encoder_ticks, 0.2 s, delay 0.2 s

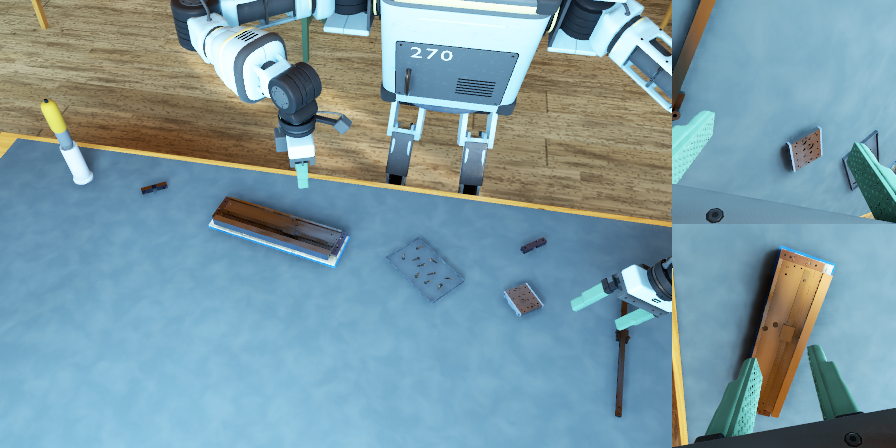R joints 117 57 -90 116 -88 91 -52, 449 -269 202, 0 0 -100, 94 34 0, 39. L joints 95 51 -80 66 -68 71 16, 590 331 89, 5 -52 -85, 14 -84 52, 110. Torso joints 424. Base. Camera 1236 -31 1013, -63 -14 -76, -20 98 -1
3378,2700,1021,3366,1044,3080,1461,39,3127,2624,1142,2802,1270,2853,2231,110,424,0,0,2048

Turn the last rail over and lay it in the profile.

3376,2700,1020,3365,1044,3079,1461,39,3229,2569,1041,2753,1133,2934,2182,110,425,0,0,2048
